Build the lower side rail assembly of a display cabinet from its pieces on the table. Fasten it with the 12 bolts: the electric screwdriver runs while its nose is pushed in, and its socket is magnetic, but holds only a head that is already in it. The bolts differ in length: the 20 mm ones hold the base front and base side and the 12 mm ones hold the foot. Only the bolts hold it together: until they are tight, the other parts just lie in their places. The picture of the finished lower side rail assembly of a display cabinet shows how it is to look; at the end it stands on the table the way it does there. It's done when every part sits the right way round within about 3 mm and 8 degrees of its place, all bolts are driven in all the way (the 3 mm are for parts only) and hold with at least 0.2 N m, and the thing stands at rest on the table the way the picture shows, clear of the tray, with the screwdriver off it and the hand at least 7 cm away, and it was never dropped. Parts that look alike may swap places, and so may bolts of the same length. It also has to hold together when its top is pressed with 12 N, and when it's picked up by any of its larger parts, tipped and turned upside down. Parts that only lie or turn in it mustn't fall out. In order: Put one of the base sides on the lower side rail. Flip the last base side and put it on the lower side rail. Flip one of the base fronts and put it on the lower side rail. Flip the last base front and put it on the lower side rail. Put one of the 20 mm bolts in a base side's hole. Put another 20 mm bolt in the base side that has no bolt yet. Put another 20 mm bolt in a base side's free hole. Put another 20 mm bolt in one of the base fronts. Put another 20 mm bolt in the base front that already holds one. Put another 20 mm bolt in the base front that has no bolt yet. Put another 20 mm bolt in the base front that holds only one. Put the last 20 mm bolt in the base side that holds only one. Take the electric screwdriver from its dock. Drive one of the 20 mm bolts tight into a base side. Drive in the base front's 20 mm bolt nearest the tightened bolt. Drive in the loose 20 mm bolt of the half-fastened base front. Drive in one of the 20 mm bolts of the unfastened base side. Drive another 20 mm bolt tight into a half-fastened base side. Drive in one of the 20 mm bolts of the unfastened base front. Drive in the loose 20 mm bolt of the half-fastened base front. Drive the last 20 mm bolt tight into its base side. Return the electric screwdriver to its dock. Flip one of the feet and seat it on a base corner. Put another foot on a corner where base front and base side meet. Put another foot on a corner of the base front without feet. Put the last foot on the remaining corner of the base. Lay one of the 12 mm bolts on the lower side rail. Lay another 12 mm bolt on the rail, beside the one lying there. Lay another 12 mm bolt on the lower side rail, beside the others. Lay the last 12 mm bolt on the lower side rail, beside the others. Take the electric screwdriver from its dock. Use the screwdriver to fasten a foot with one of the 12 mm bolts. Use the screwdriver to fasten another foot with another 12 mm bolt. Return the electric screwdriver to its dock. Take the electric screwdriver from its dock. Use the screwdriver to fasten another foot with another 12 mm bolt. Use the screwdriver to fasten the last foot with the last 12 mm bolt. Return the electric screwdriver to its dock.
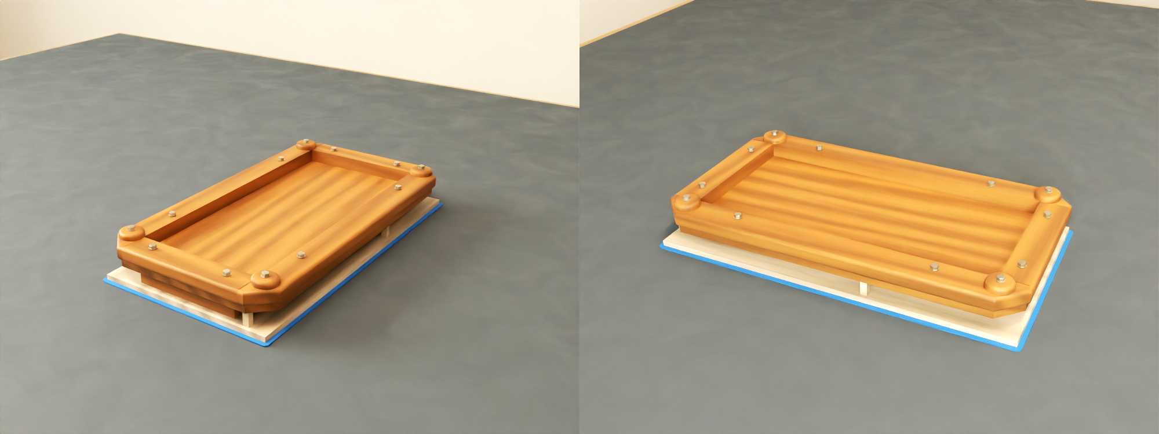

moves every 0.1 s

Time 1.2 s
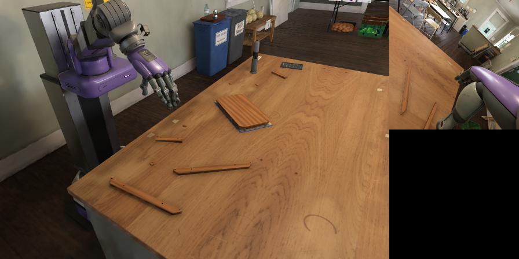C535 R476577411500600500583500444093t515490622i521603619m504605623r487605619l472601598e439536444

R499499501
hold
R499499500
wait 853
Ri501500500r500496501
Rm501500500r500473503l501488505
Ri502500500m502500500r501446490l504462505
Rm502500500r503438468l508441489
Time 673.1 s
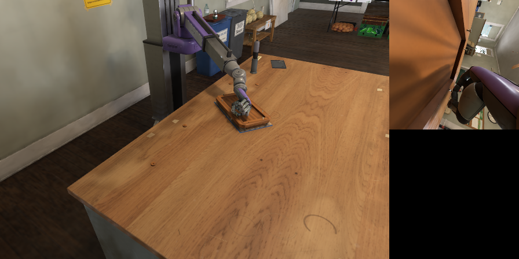C535 R547656507439547437572500431000t518542603i520553602m507533579r492530572l483531564e547623580

hold
R500500500
R499500500
Rt500501500
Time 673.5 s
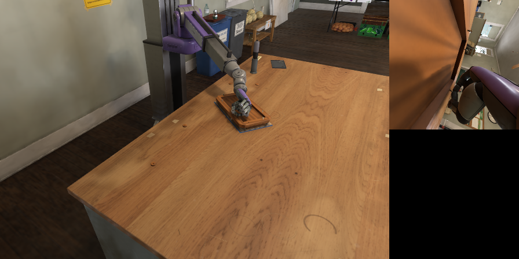C535 R547657507439547437572500431000t518542603i520553602m507533580r492530571l483531564e547623580

hold
hold
hold
hold
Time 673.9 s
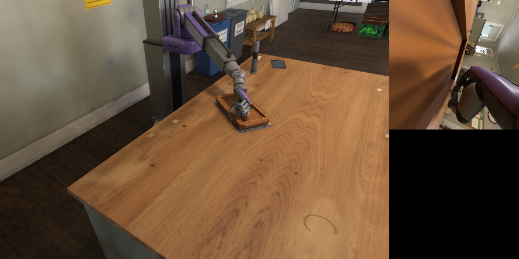C535 R547657508439547437572500431000t518542603i520553602m507533580r492530571l483531564e547623580

hold
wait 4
R500500501
hold
hold
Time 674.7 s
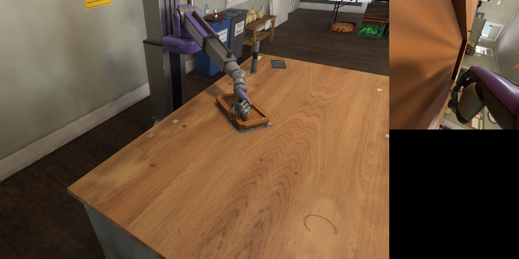C535 R547657508439547437572500431000t518542603i520553602m507533580r492530571l483531564e547624580

hold
R499499500
hold
hold
hold
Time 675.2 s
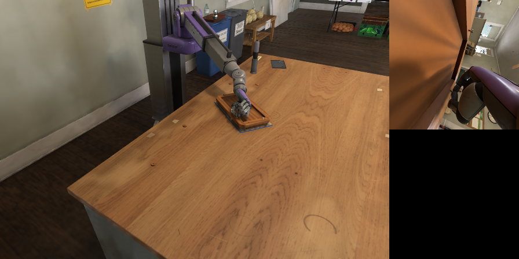C535 R547657507439547437572500431000t518542603i520553602m507533580r492530571l483531564e546624580

hold
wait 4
R500498501
R500497501
hold
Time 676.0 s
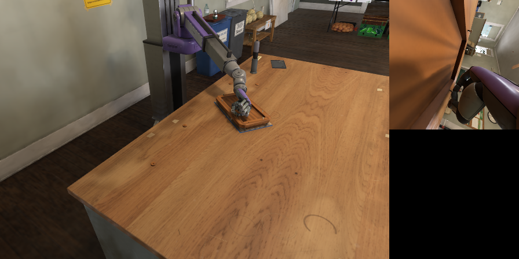C535 R547657508439547436572500431000t518542603i520553602m507533580r492530571l483531564e547623580

R500498501
hold
R500499501
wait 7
R499498501
R499499501
hold
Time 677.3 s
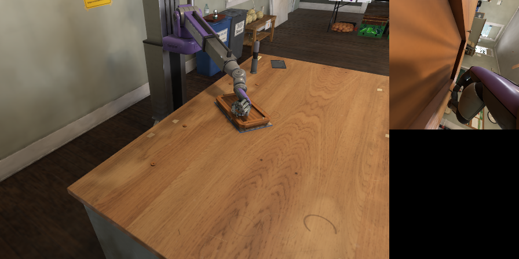C535 R547657508439547436572500431000t518542603i520553602m507533580r492530571l483531564e547623580

R500501501
hold
hold
hold
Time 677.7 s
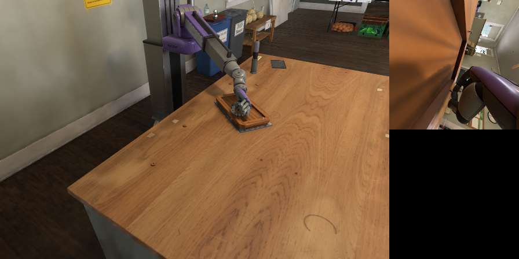C535 R547657508439547437572500431000t518542603i520553602m507533580r492530571l483531564e547623580

hold
hold
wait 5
R499500500
hold
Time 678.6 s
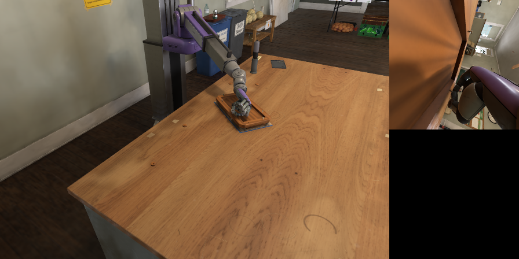C535 R547657508439547437572500431000t518542603i520553602m507533580r492530571l483531564e547623580

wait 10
R500500501
hold
hold
hold
hold
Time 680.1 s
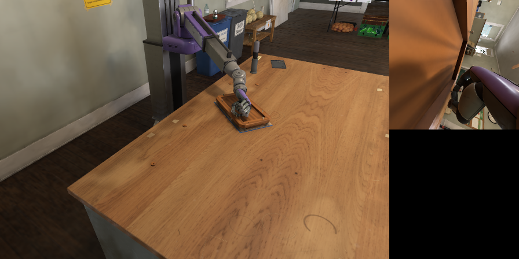C535 R547658508439547437572500431000t518542603i520553602m507533580r492530571l483531564e547624580

hold
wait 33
Rt500499500
Ri500501500
hold
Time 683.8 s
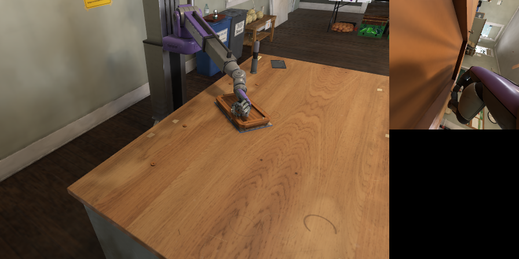C535 R547658508439547437572500431000t518542603i520553602m507533580r492530571l483531564e547624580

Rt500496501i499505502m500501503r500501503l500500503
Rt500495501i499505502m500502505r500501505l499501504
Rt500497500i499505502
Rl499501503
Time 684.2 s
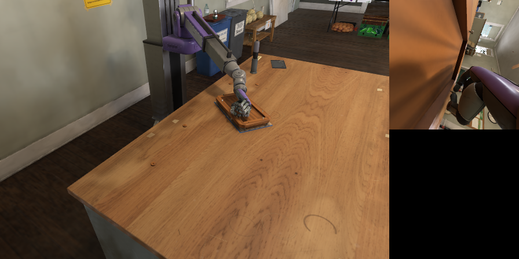C535 R547657508439547437572500431000t518538604i519557603m507535583r492530575l483531567e547624580

Rt500498500i500503501m499501502r500501502
Rt500497501l500501502
Rt500497500m500501502
R500499501
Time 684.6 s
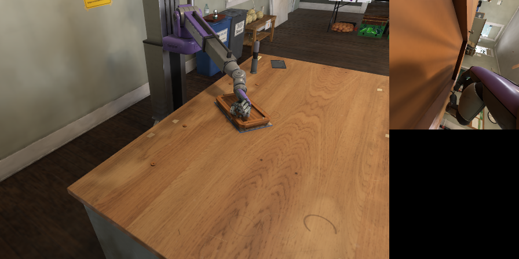C535 R547658508439547437572500431000t518535604i519561604m506536586r492531577l482532570e547624580

Ri499501500
R500498502r500500501
R501496503
R503494504
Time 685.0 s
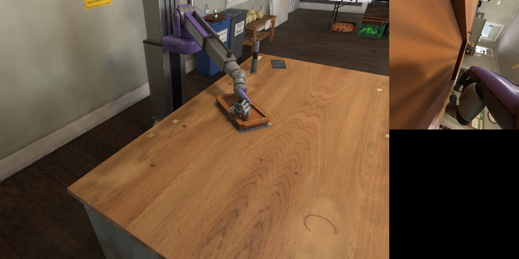C535 R547657509439547437572500431000t518534603i518562604m507536587r492531578l482533570e547623581

R505488506500501499500i500499500
R505479508500502498500t500502500i501498499m500499498r500499498l500499499
R510477517501505492500m500498496r500499496l501499497
R518482530501509485500i500498499m500498496r500499496l501499496
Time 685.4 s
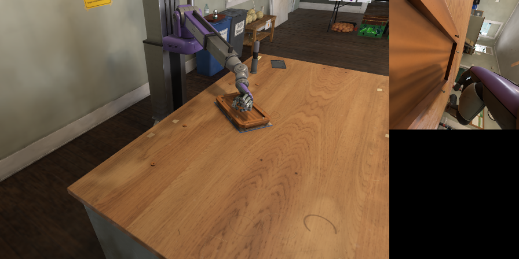C535 R550650512439550439570497428000t518536604i519560604m507536585r492531576l482532569e549617584

R525488541502512480500m500499496r500499496
R527491546502513478500t500501500r500499497l500500498
R527491546502513478500t500500501i500500501m500501503r499501503l500500504
R527490547503513478500i500501501m500501503r500501503l500500504
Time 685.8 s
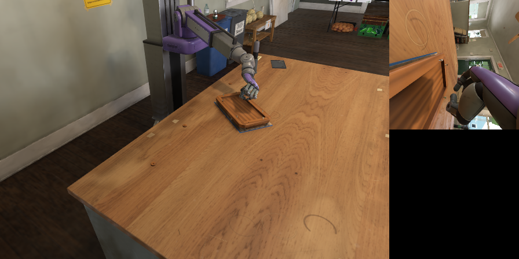C535 R561647530447568450553481418000t518537604i519559604m507535582r492530574l483531567e557610598

R527490546503514478500m500501503r500501503
R526491545503514478500m500501503r500501502l500501502
R525493545503514479500
R524495546504514480500
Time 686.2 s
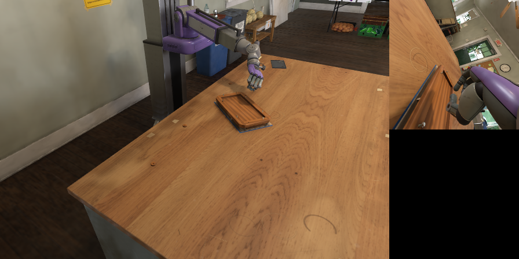C535 R572644549462584462529472409000t518536605i519560604m507536586r492532578l482532570e564604613

R525496545504514481500
R526497544505514481500
R526498545505514482500
R526499546505514483500
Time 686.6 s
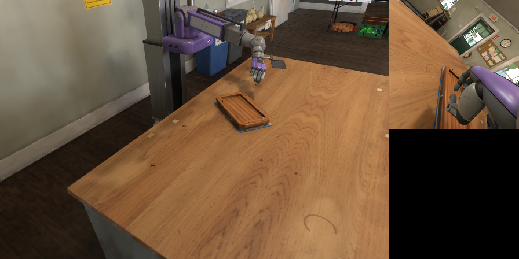C535 R583643568480594473503473404000t518536605i519560604m507536587r491532578l482532571e571600626

R526499546505514483500
R526500546506514484500
R525500545506515485500
R526500545506515486500
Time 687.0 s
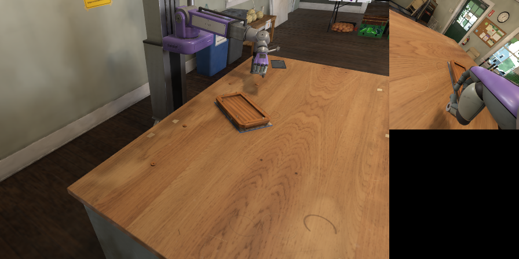C535 R595644587497598482478482404000t518536605i519560604m507536587r491532578l482532571e579597639

R527499546505515486500
R526499546505515487500
R526499546505513489500
R527500546505510491500
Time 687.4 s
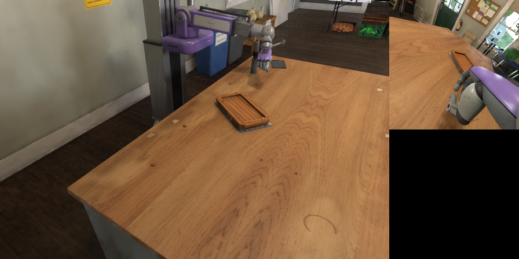C535 R606643606512598487457493410000t518536605i519560604m507536587r491532578l482532571e587595652

R527500546505505493500
R527499546504500495500
R526499545502496497500
R527500545501493499500
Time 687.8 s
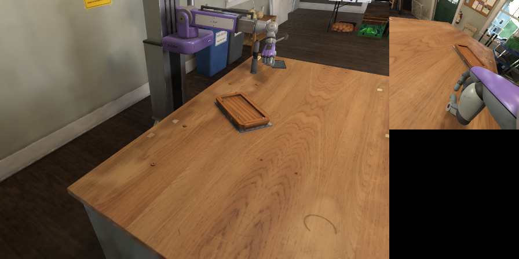C535 R617643626519598491454500411000t518536605i519560604m507536587r491532578l482532571e594593666

R527501546501491500500
R527502546501490500500
R527505546501490501500
R527509545501490501500
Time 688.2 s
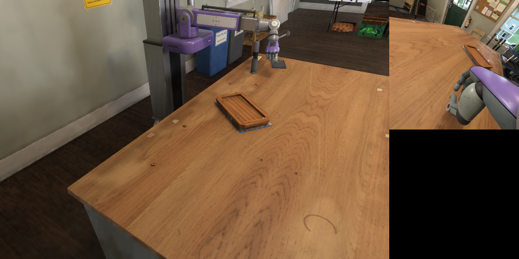C535 R627644642520598493464501407000t518536605i519560604m507536587r491532578l482532571e601594682

R527513543501490502500
R526516543501491502500
R526518543502491503500
R526519542502491503500
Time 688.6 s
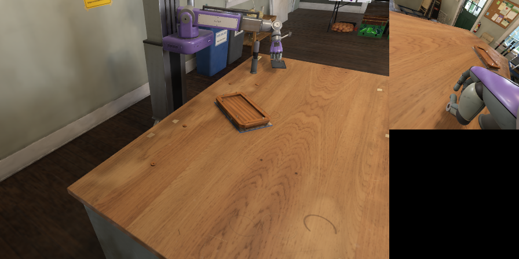C535 R639651663516599497478500402000t518536605i519560604m507536587r491532578l482532571e609599696

R526520541501492503500
R525522541501492503500
R523522538501493503500
R519520532501493502500
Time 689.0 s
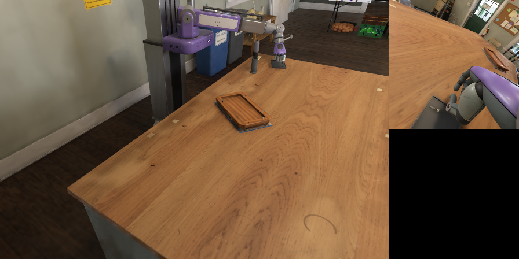C535 R650660680511599499489500401000t518536605i519560604m507536587r491532578l482532571e619607709

R513518523501495502500
R507516512
R502513505
hold
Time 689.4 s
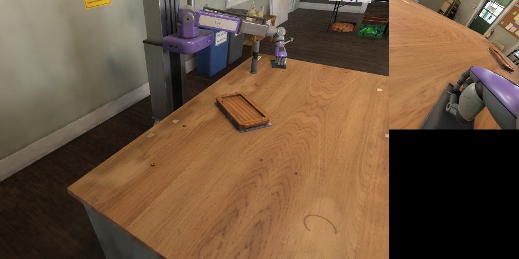C535 R654668686509600500493500400000t518536605i519560604m507536587r491532578l482532571e623613714

hold
hold
hold
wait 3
R499500499499499500500
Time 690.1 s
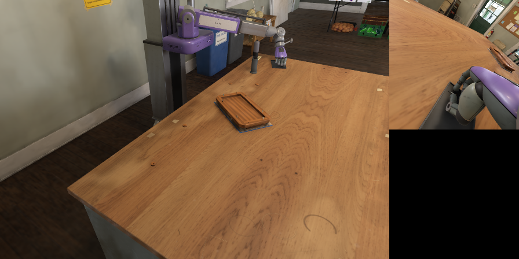C535 R654668686510600500493501400000t518536605i519560604m507536587r491532578l482532571e622613714

R499502498499497499500
R499504498499496499500
R499505498500497499500
R499505499
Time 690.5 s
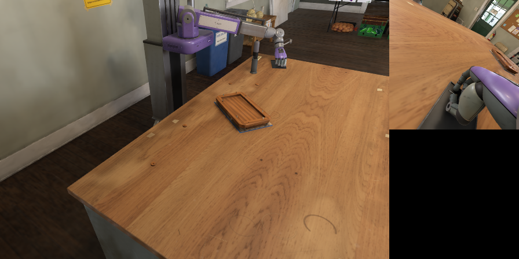C535 R654670686510599499498500400000t518537604i519560604m507536587r491532578l482532571e621615713

R499504500
hold
R499502499t499499501
R499502499
hold
Rt499501501i500499500
Rt500501500
R499501500t500504499i500496499m500499497r500499497l500500498
Rt501505498i501495498m500498496r500499496l501499496
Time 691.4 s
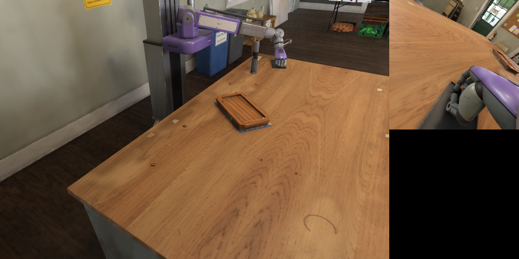C535 R654670686511599500498500400000t518538603i519558603m507536586r491532578l482532570e621615713

R499501499t500505498m500498496r500499496
R499501499t500504499i501497498m500498496r500499496l502499496
Ri500498499m500498496r500499496l501499496
R499501500m500499496r500499496l501499496
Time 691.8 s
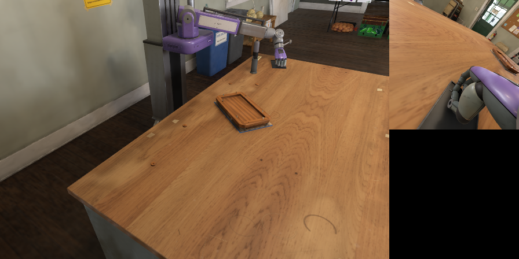C535 R654670686511599500498500400000t518542601i520554601m507533581r492530573l483531565e621615713

Rt500501500i500499500m500499496r500499496l501499496
Rm500499496r500499496l500500498
Rm500500497r500500496l500501499
hold
Rt500502500i500499501
hold
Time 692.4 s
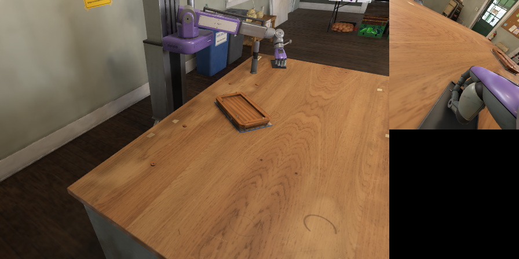C535 R654670686511599500498500400000t518543601i520554601m507533575r492530568l483531560e621615713

hold
Rr500500499
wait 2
R499497500
R499489499
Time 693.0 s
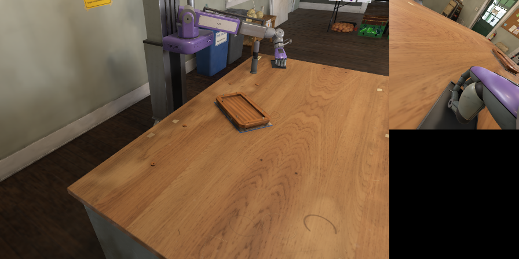C535 R654670686511599500498500400000t518543602i520554602m507533575r492530568l483531560e621615713

R495481491500501499500t500503499
R488475478500503498500t500504498i500497498m500500499r500500498
R482473467500505498500m500500498r500500497l501500499
R479475461500505498500t501504497m500500497r500500496l501500498
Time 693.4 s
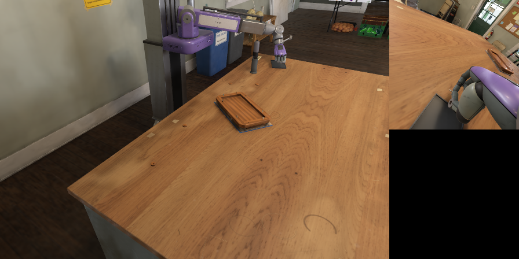C535 R649660676513599499493500400000t518543602i520554602m507533574r492530567l483531560e617607707

R478476458500502498500m500500497r500500496
R477477456500498499500m500500497l500500498
R478477455500494501500
R478479455500492502500m500500498
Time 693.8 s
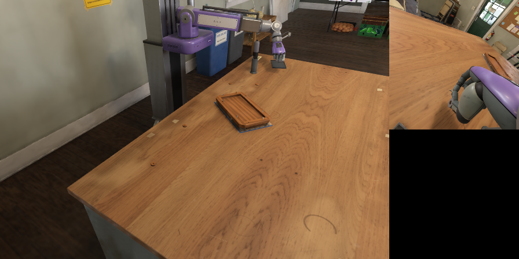C535 R640651658513599501498501400000t518543602i520554602m507533571r492529564l483531557e607599692

R477482454500491502500
R476484454499491503500
R476487454498490503500t501505497
R476490454498490504500
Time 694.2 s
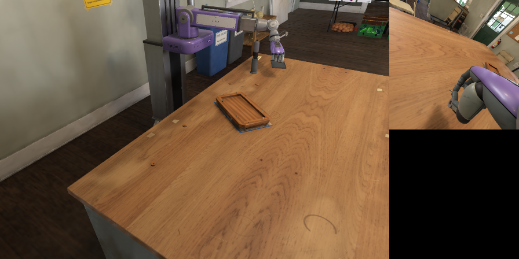C535 R631645639509600501512500401000t518543602i520554602m507533570r492529564l483531557e597593676

R475494453498491504500
R476496453498491505500
R476498454497491505500
R477499453496490505500
